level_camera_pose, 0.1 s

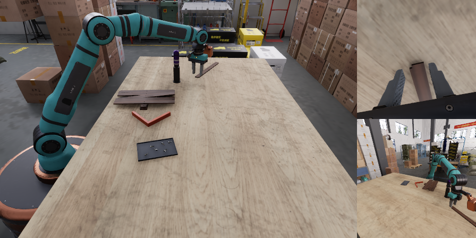R 114 539 1265, 1 100 1, -83 0 56, 42. Base. Camera 572, -1 58 82, 100 1 0
R528635566501600501417500556042 B500500500

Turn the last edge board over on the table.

R529636567501600501417500556042
